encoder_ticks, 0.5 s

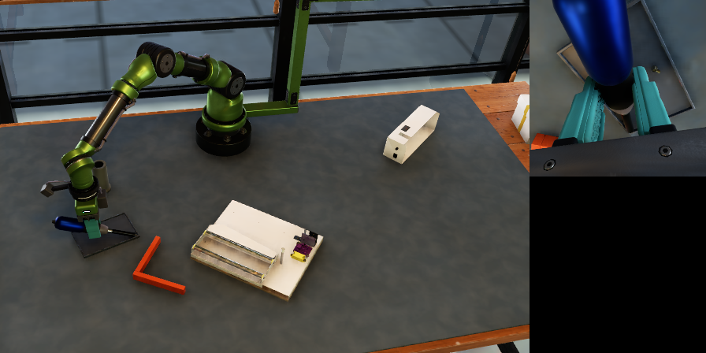R joints 54 50 9 70 -25 73 -154, 353 -393 47, 1 6 -100, -100 4 -1, 30. Camera 1477 -307 1243, -70 21 -68, 23 97 7
2667,2618,2152,2847,1761,2884,295,30

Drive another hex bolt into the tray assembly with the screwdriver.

2666,2623,2152,2840,1759,2892,290,20
